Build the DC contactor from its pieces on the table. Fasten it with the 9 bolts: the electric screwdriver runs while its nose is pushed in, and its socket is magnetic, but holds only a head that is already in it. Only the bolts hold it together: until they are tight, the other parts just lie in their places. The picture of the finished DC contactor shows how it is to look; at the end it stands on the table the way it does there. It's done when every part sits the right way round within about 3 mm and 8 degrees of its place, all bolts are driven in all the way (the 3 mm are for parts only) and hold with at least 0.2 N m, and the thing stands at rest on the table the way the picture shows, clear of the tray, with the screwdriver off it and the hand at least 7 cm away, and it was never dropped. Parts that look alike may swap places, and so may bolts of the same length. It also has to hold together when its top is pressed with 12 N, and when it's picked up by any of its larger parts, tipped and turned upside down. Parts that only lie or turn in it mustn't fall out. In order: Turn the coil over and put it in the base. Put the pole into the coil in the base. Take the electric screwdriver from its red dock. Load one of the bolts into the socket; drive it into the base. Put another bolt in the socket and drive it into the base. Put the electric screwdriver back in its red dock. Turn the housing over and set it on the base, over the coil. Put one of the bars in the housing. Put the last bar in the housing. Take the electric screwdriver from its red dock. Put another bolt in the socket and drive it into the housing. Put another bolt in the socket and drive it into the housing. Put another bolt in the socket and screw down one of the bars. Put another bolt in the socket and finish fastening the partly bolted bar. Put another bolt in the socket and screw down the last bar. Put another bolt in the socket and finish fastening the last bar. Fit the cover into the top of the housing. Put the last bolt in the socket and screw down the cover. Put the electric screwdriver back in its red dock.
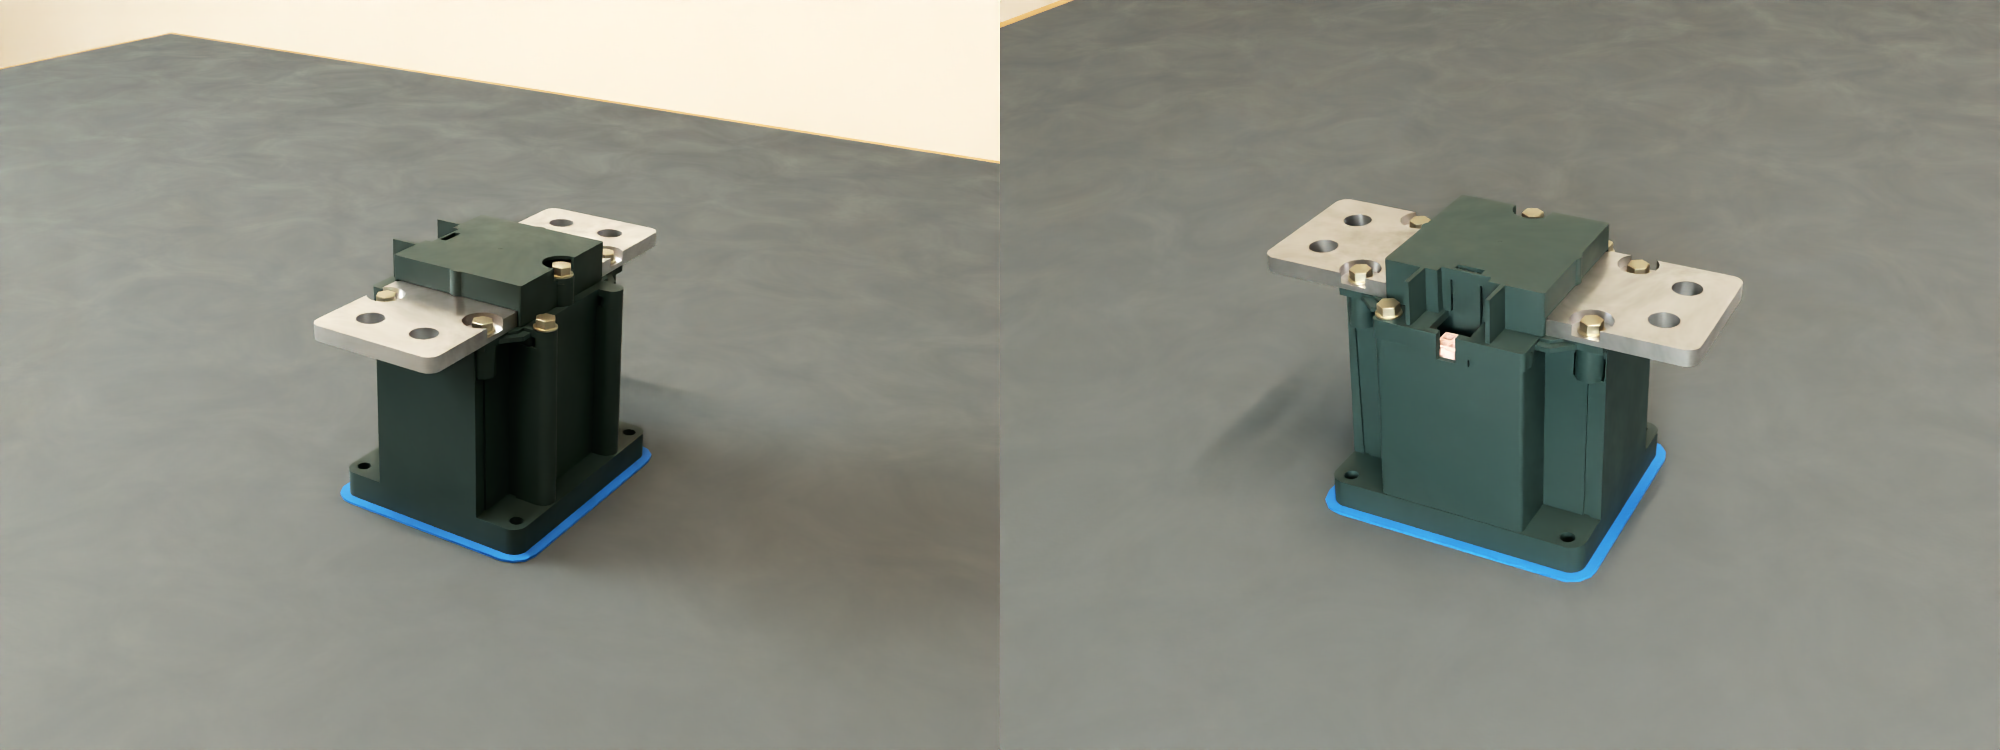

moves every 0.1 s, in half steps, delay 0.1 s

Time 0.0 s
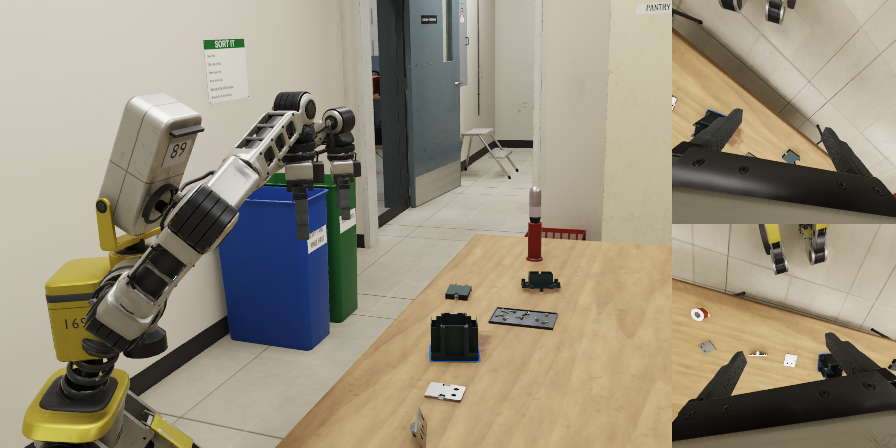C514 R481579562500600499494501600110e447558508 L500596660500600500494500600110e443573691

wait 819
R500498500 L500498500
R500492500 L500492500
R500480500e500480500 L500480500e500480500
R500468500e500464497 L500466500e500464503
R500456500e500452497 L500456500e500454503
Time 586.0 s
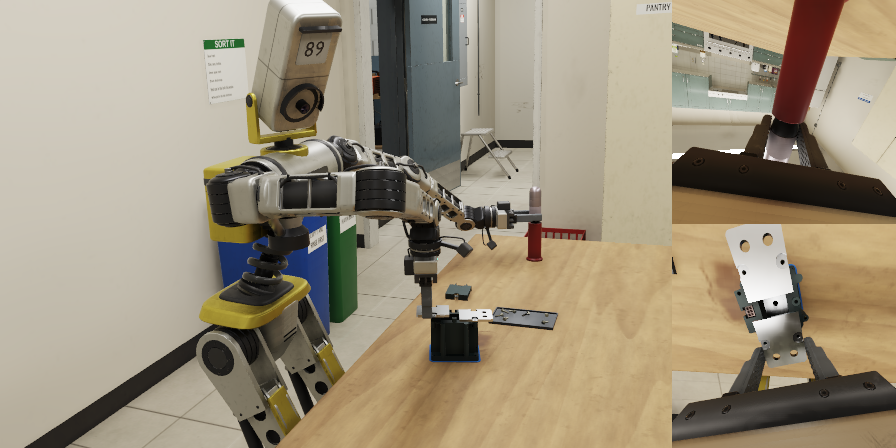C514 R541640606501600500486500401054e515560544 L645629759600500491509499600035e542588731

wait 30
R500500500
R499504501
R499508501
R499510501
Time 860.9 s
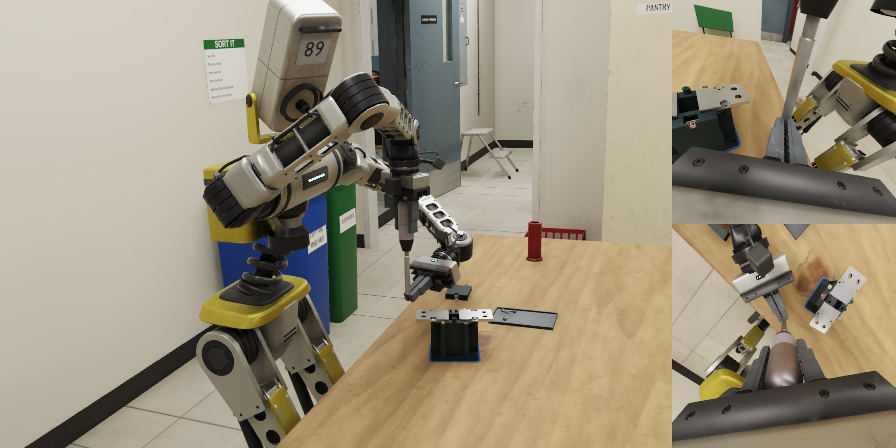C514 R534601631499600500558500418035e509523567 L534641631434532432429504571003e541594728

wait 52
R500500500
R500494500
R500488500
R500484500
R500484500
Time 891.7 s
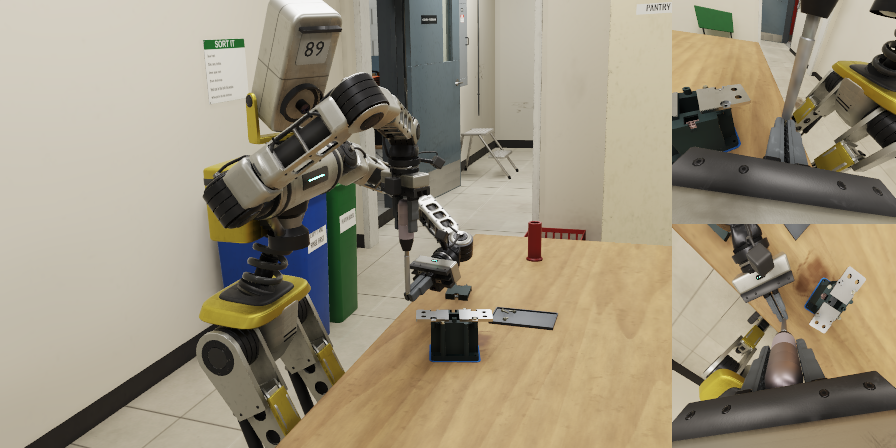C514 R534600631499600500558500418035e509523567 L534640631434532432429504571003e541594728

R500486500
R500492500
hold
hold
hold
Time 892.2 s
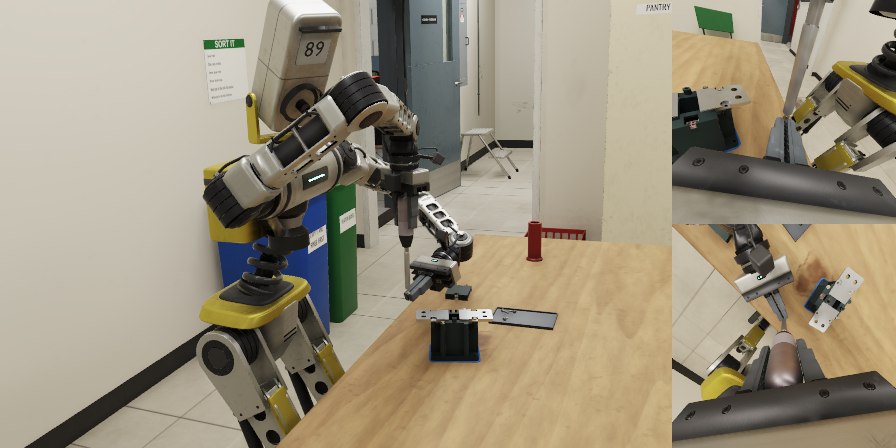C514 R534598631499600500558500418035e508523567 L534640631434532432429504571003e541594728

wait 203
L500500500497500503500e503496497
L499500499493500507500
L497500497490500512500
L496500498487500515500
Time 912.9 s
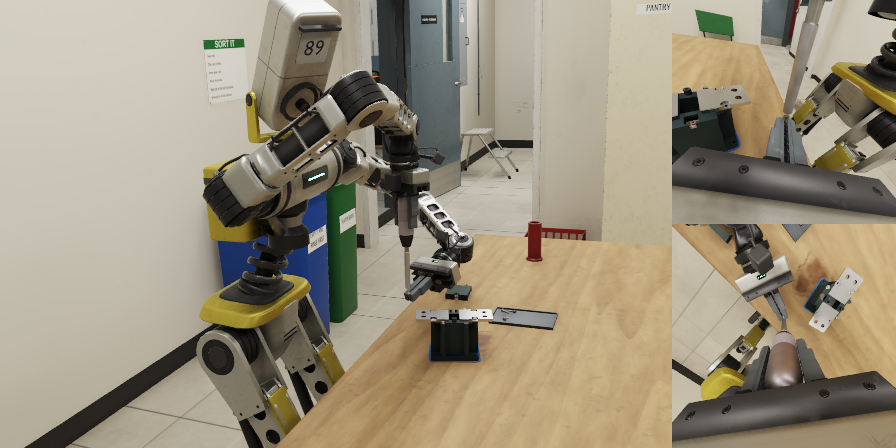C514 R534598631500600500558500418035e509522567 L534640631433529431429504570003e542594727

L497500500485500516500
L497500500486500518500
L499500499486500518500
L499498499485500516500
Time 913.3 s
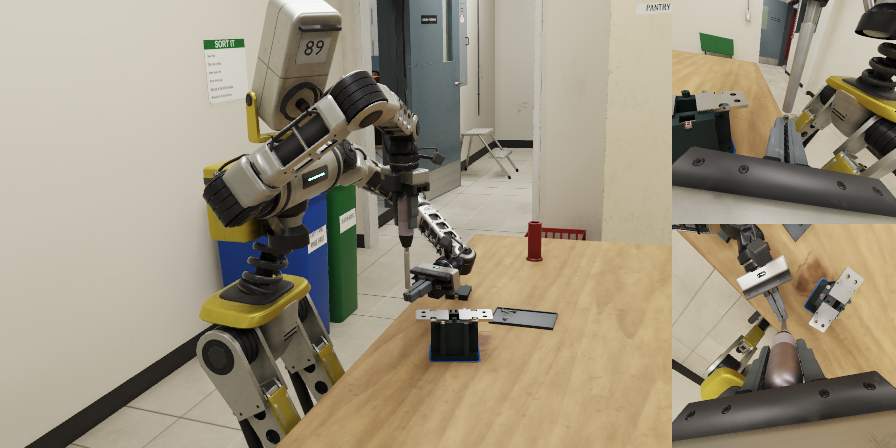C514 R534598631499600500558500418035e509522567 L533640631431513429429503570003e541599725

L499498499485500516500
L499500499487500515500
L499500499491500511500
hold
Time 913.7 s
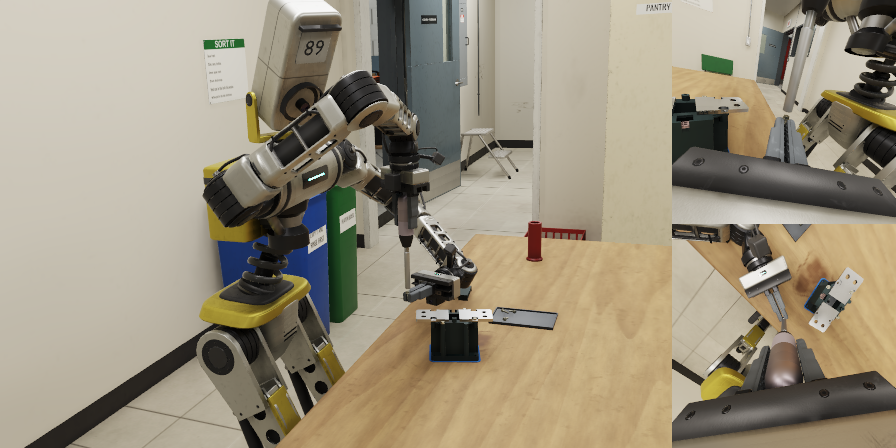C514 R534598631499600500558500418035e509522567 L533640630430497429429502570003e539604723

hold
L500500500500500500500
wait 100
R500500500
R499504499
R497508500
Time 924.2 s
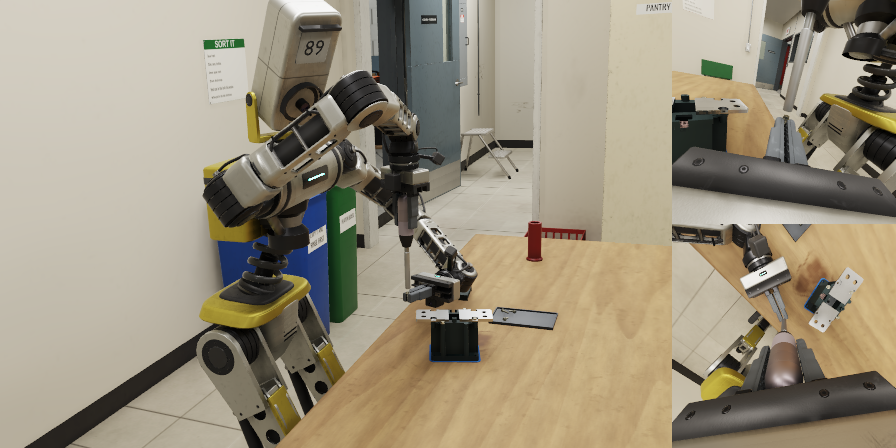C514 R534598631499600500558500418035e509522567 L533640630430495429428501570003e539605722

R499508501
R500506500
R500506500
R499506499
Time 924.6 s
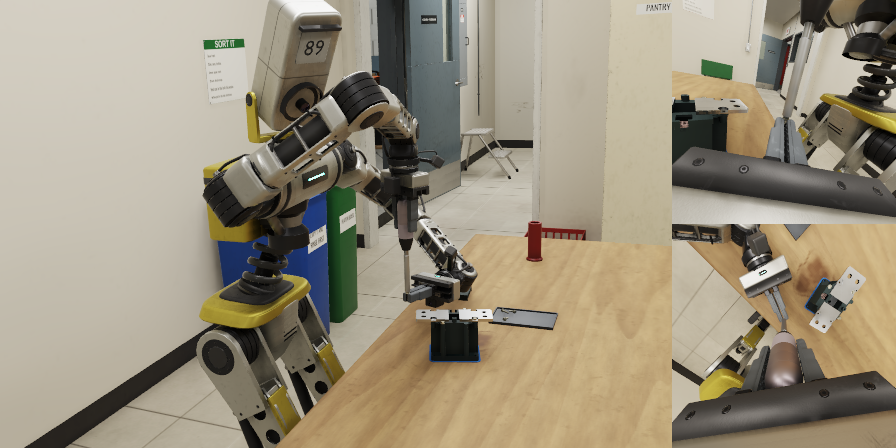C514 R534600631499600500558500418035e509523567 L533640630430495429428501570003e539605722

R499508499
R500508500
R500510500
R500510500
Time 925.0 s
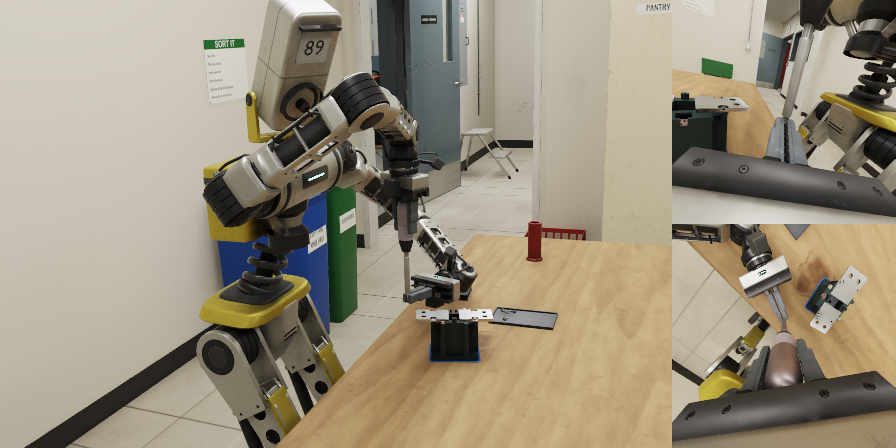C514 R534601631499600500558500418035e509523567 L533641630430495428428501570003e539605722

hold
hold
hold
hold
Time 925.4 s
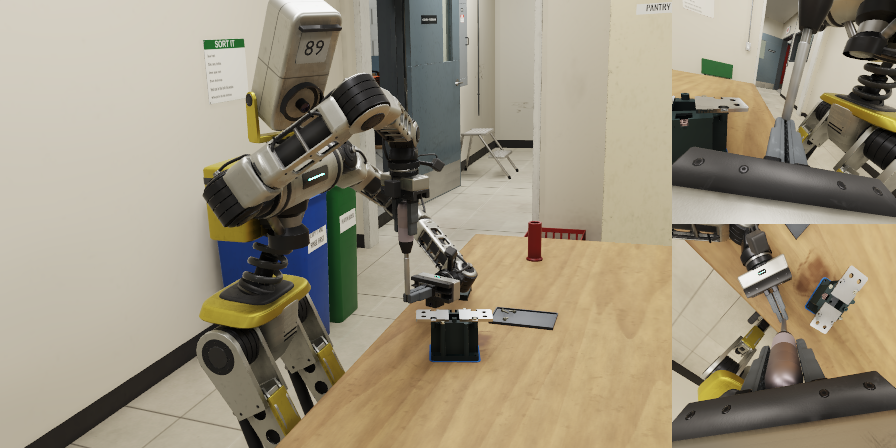C514 R534602631499600500558500418035e510524567 L533641630430495429428501570003e539605722

hold
R500502500
R500496500
R500494500
R500496500
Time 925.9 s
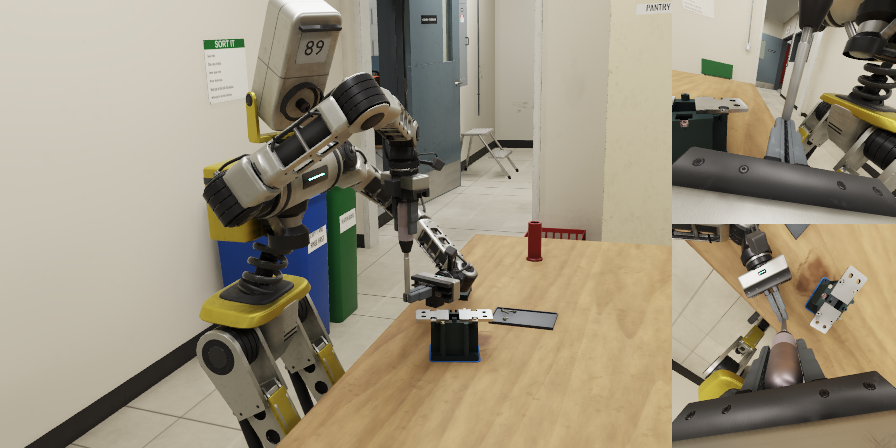C514 R534601631499600500558500418035e509524567 L533640630430495429428501570003e539605722

hold
hold
hold
hold
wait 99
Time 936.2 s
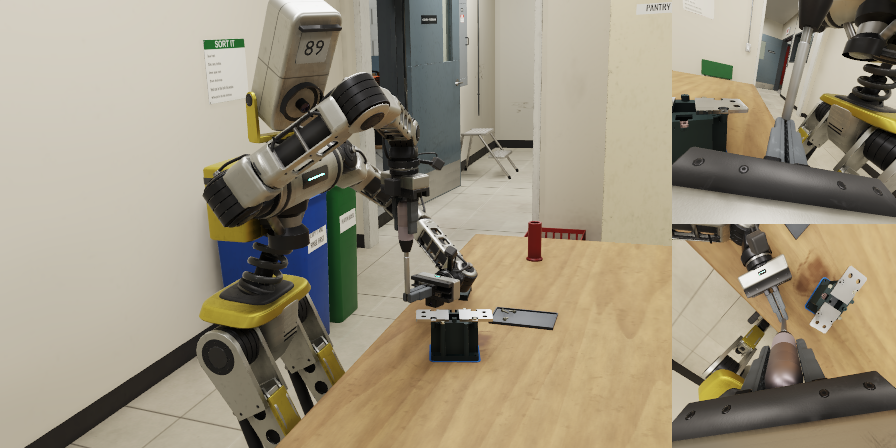C514 R534601631499600500558500418035e509523567 L533640630430495429428501570003e539605722

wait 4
L500500500500500500515
L500502500500500500510
hold
hold
hold
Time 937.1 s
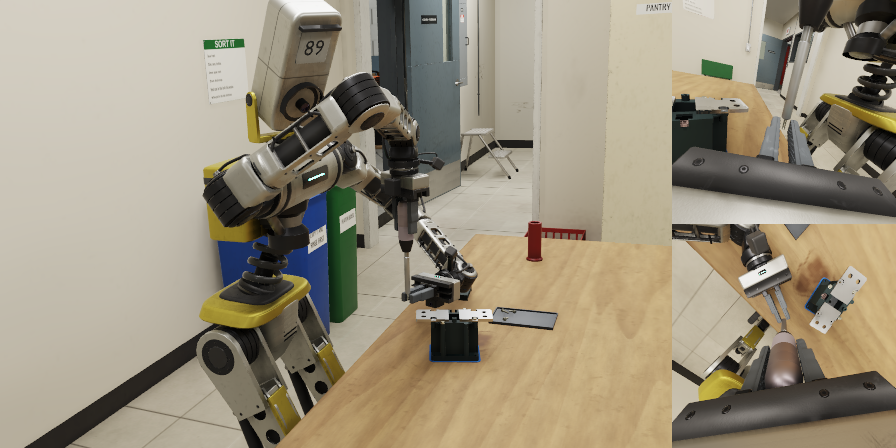C514 R534601631499600500558500418035e509523567 L533640630430495429428501570013e539605722

R499492501 L505500506
R500480500 L513500515
R509474495 L530504524504500496500
R521474484 L547506528512500489500
R541480471 L558510523524500481500
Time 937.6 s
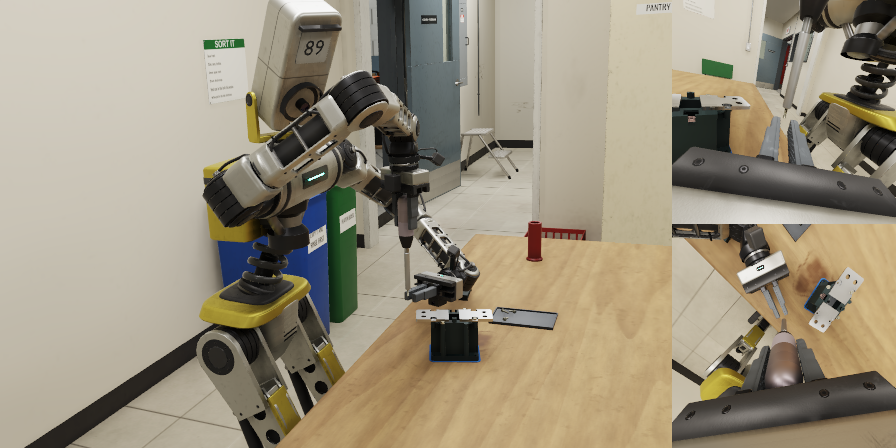C514 R534598631500600500558500418035e509523567 L536641633430496428428501570013e539604722

R561484458 L563514516535500470500
R577490448 L563516513544500462500
R583494443 L563516513546500461500
R582498444 L566516513546498461500
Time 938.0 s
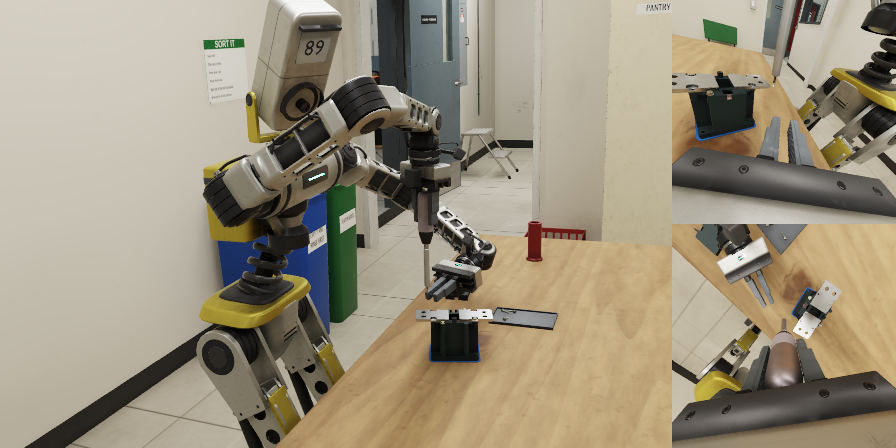C514 R546595623499600500558501418035e510525562 L549644637432527431428499570013e544597724

R579500444 L567516512544498460500
R567506452 L569516510544498460500
R551512464 L569516510544498460500
R531516480 L570516512546496458500
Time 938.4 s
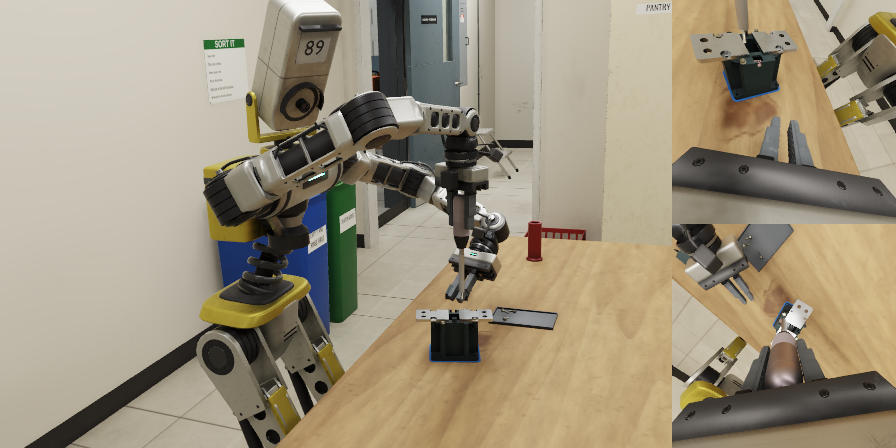C514 R563595611499600500558501418035e513532560 L564647640447566446427496568013e549590723

R513518494 L569514513546496458500
R503518500e500502503 L570514515543496458500
R499514501 L572516513543496458500e530486465
R499506501 L570520515542496459500
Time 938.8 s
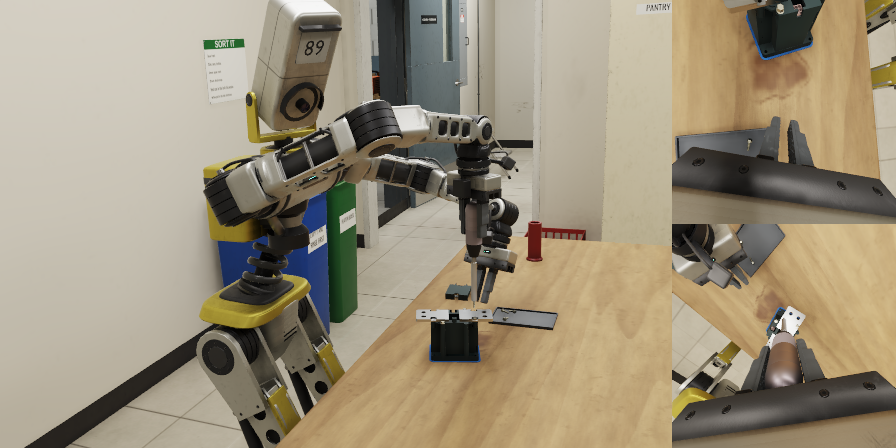C514 R567599608499600500558500418035e514535560 L579650643472592472424497565013e554587717

L569522513539496462500
L552526509527498473500
L531528504515500487500
L513526502506500495500
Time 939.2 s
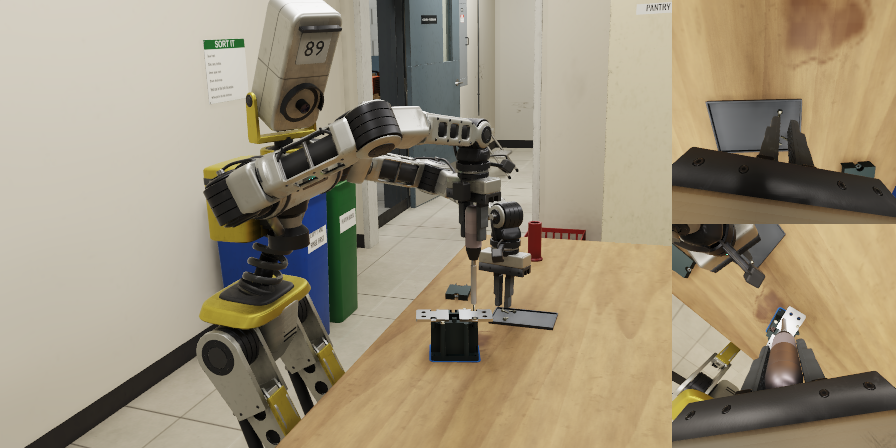C514 R567601608499600500558500418035e514535560 L593655645497600497422500563013e560586709

L501522501
L500514503
L500506500
hold
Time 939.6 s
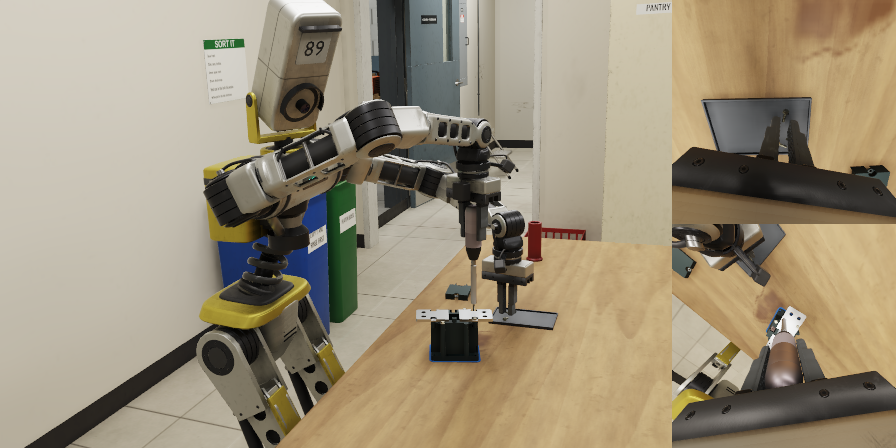C514 R567601608499600500558500418035e514535560 L594659646500600500422500562013e560588707

hold
hold
R500500500
hold
hold
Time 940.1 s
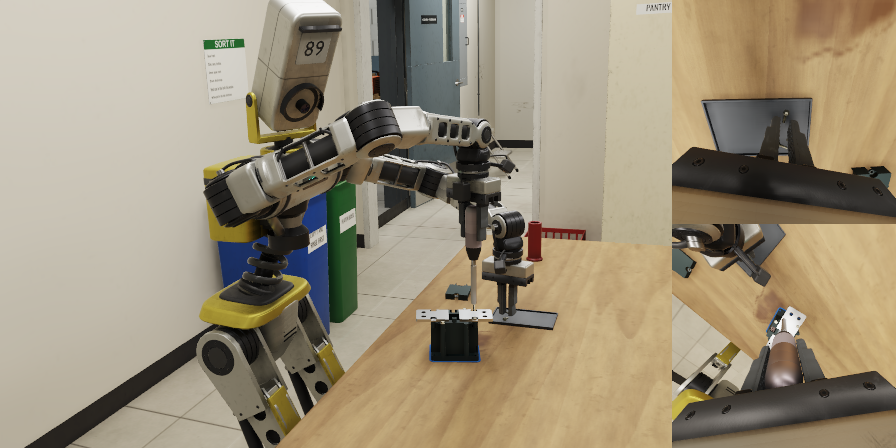C514 R567601608499600500558500418035e514535560 L594660646500600500422500563013e560588707

hold
hold
hold
hold
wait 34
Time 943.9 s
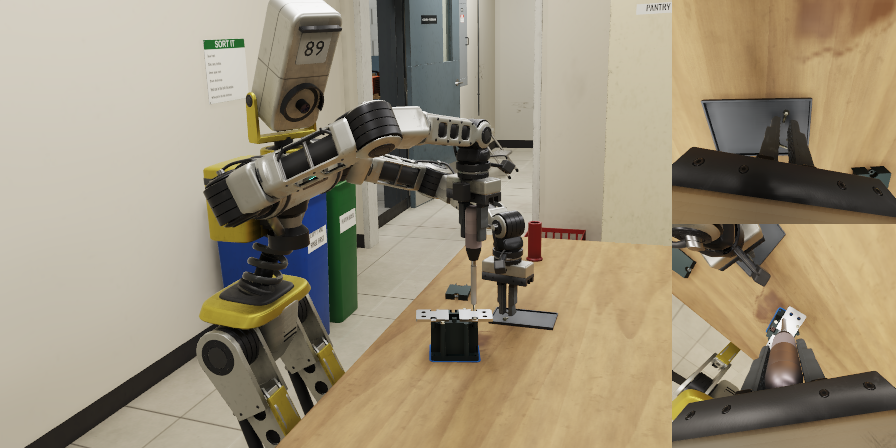C514 R567601608499600500558500418035e514535560 L594660646500600500422500563013e560588707

hold
hold
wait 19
L500504500
R499500501 L500510500
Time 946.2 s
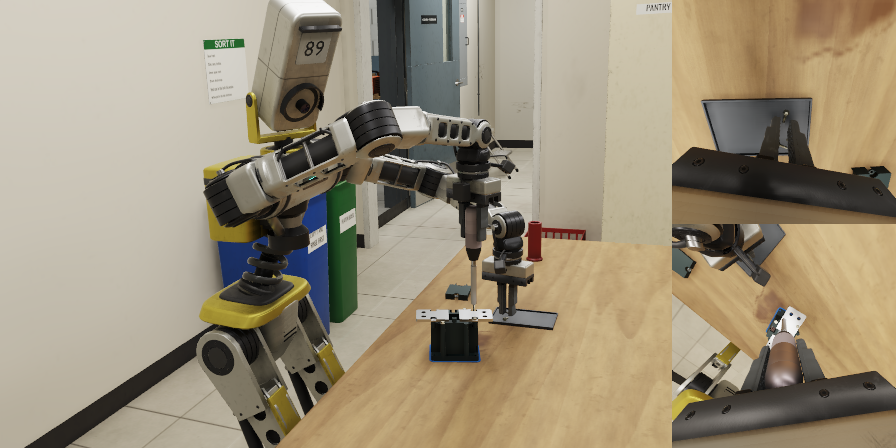C514 R567601608499600500558500418035e514535560 L594660646500600500422500563013e560588707

L500516500
R500500500 L499516501
R500500500 L499512501
R500502500
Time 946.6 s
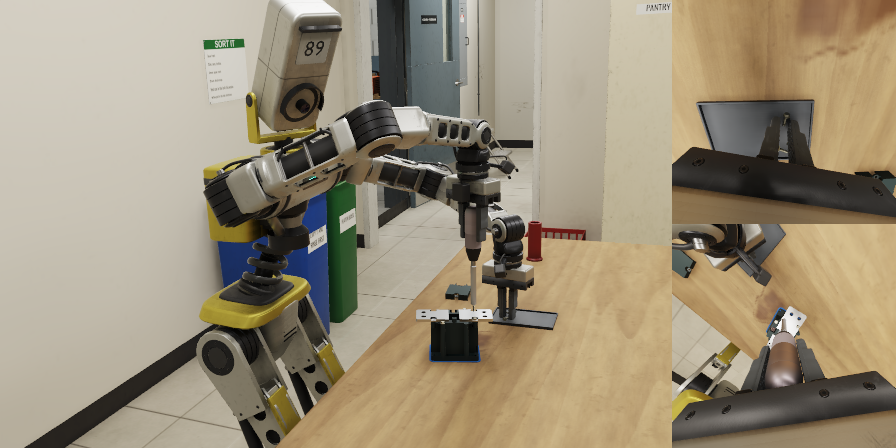C514 R567601609499600500558500418035e514535560 L594662646500600500422500563013e560589707

R500502500
R500502500
L501502499500500500488
hold
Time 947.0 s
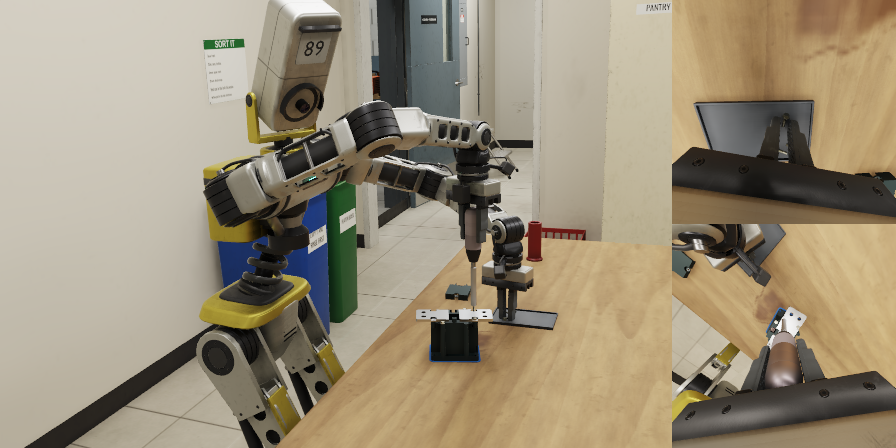C514 R567602609500600500558500418035e515535560 L594663646500600500422500562012e560589707

hold
hold
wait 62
R500500500 L497496500
R500504500 L497482500
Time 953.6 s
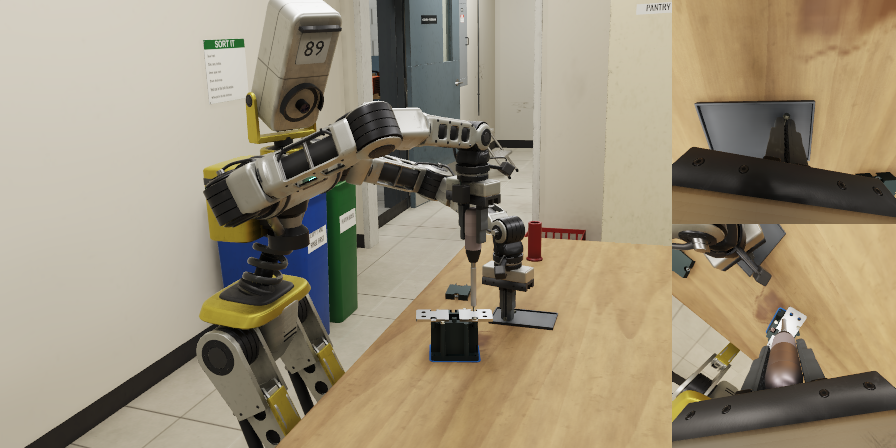C514 R567602609500600500558500418035e515535560 L594663646500600500422500562003e560589706

R499510499 L489466497497502506500
R499512499 L468454491491508519500
R499512499 L445454488483512532500
R500510500 L427460485477516543500
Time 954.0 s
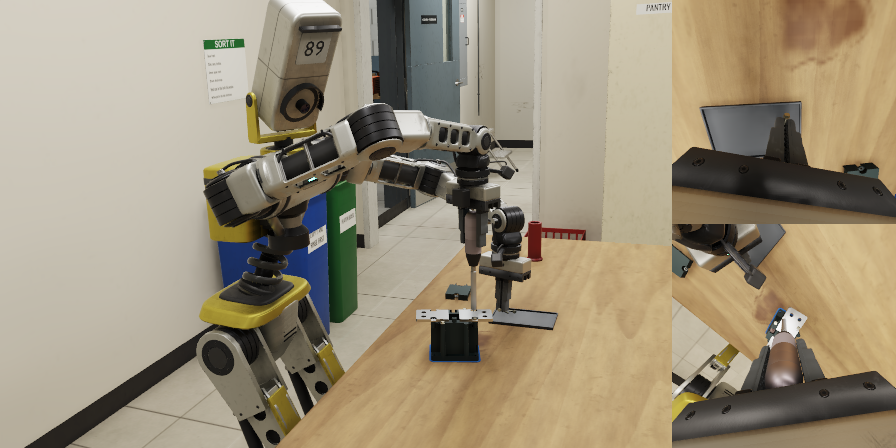C514 R567604608500600500558500418035e515536560 L589655644491599495425496566003e560587708

R500512500 L417470483472518550500
R500510500 L416474479469518552500
L416478479466518552500
L416478479465516551500
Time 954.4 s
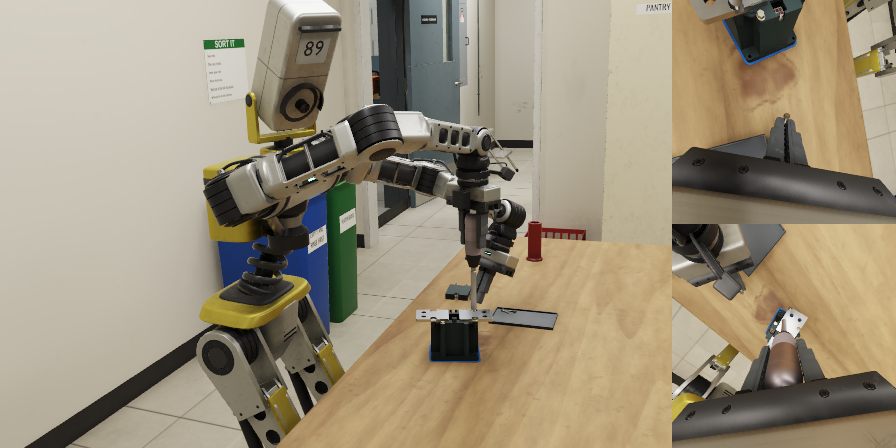C514 R567605608500600500558500418035e515537560 L572648640456587479437487576003e558588711

R499510501 L417480481464514549500
L417480481462514551500
L417480481461512549500
R500510500 L417480481460510548500
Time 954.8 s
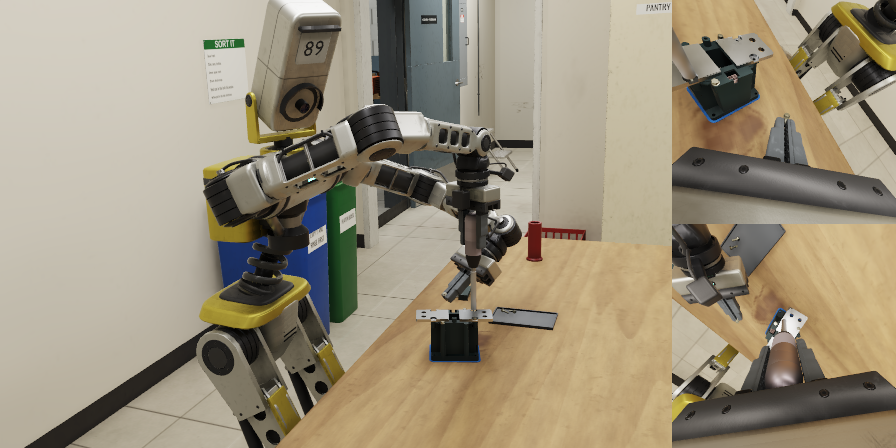C514 R567605608500600500558500418035e515537560 L554644636426557465451488586003e555594712

L422482482461508544500
L427486483466504539500
L440492484473502530500
R500510500 L458498490485502516500
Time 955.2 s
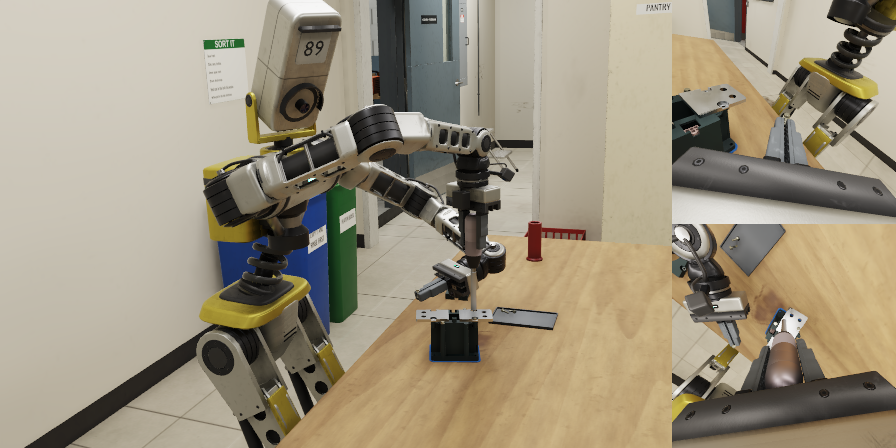C514 R567605608500600500558500418035e515537560 L538641632412521458457499590003e550602712

L476500495
L489500497
L497502500501500501500
R500510500
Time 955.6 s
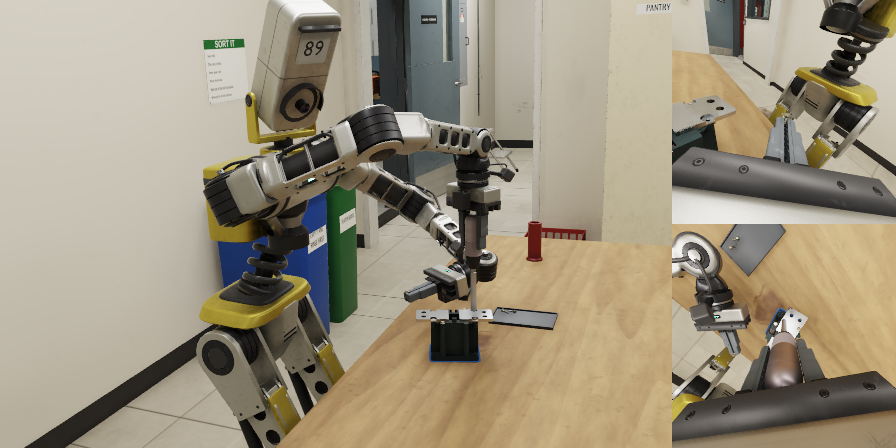C514 R567605608500600500558500418035e515537560 L533640631411516458457501590003e548605712

L503500500500500500500
L501500499
R500510500
hold
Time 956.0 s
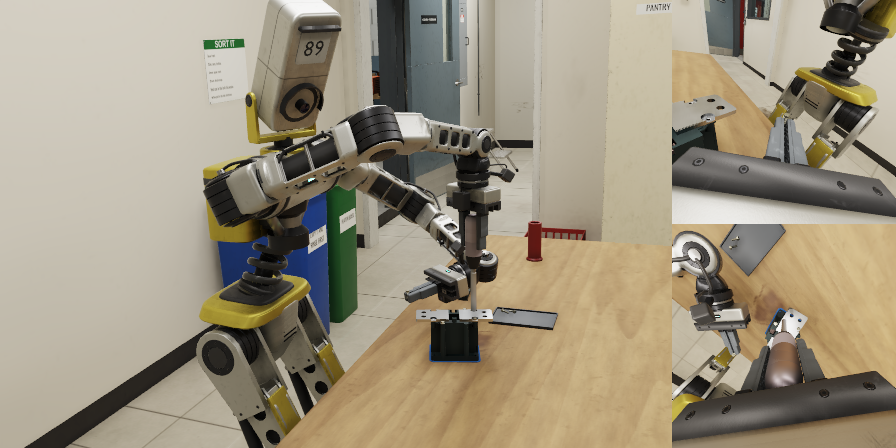C514 R567605608499600500558500418035e515537560 L533640631411515458457500590003e548605712

hold
R500510500
hold
R500510500
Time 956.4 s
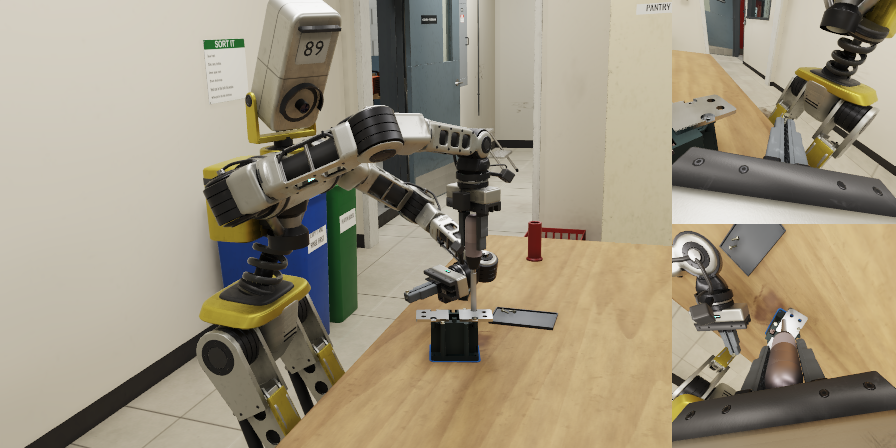C514 R567606608499600500558500418035e515537560 L533641631411515458457500590003e548605712

hold
R500510500
R500510500
hold
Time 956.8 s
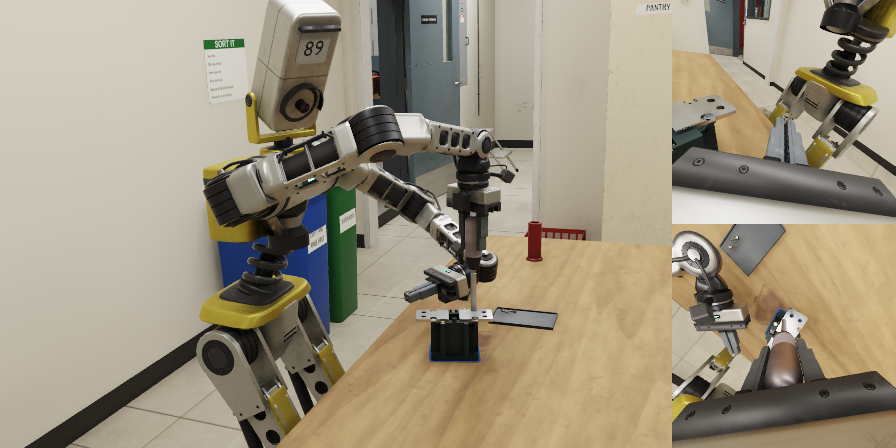C514 R567606608499600500558500418035e515537560 L533641631411515458457500590003e548605712

R499510499
hold
hold
hold
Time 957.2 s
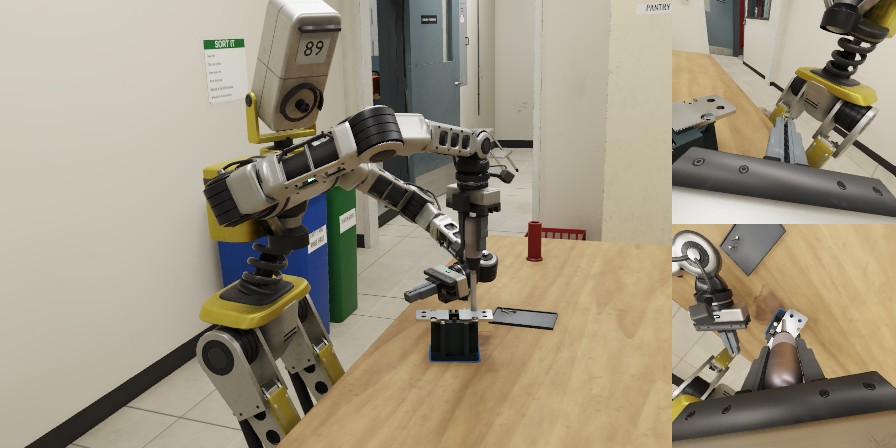C514 R567606608500600500558500418035e515537560 L533641631411515458457500590003e548605712

hold
hold
hold
R499510501
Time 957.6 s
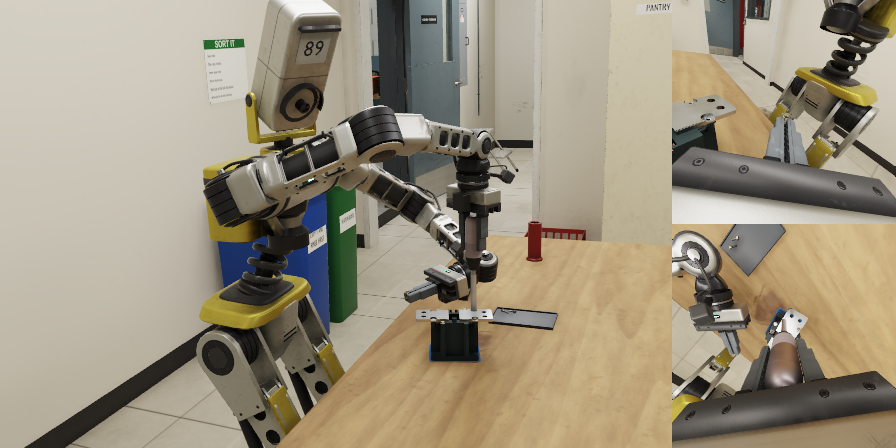C514 R567606608500600500558500418034e515537560 L533641631411515458457500590003e548605712

hold
hold
hold
hold
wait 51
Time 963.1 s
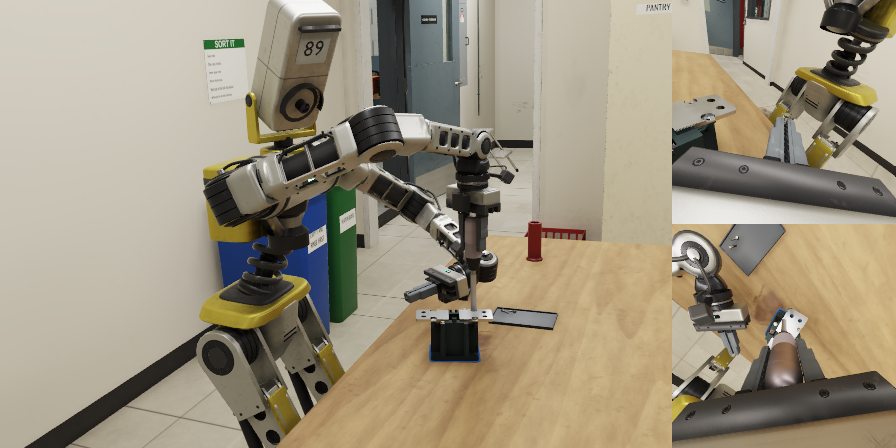C514 R567606608500600500558500418035e515537560 L533641631411515458457500590003e548605712

hold
hold
hold
hold
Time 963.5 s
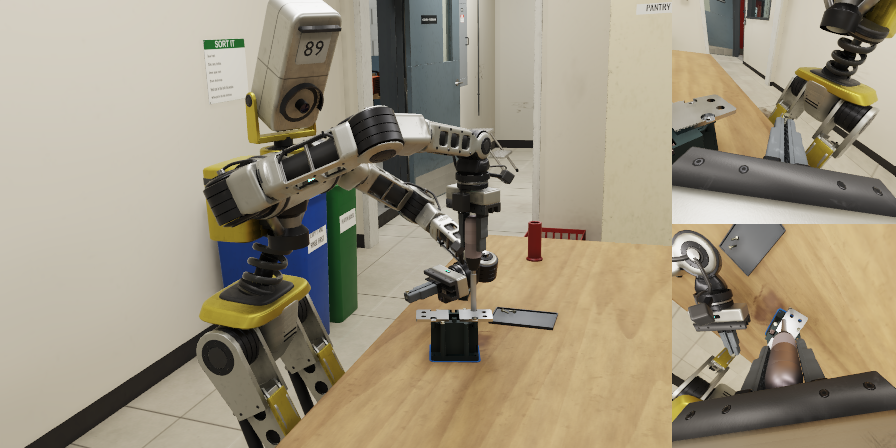C514 R567606608500600500558500418035e515537560 L533641631411515458457500590003e548605712

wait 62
R500506500
R500496500
R500486500
R496474501
R490460507
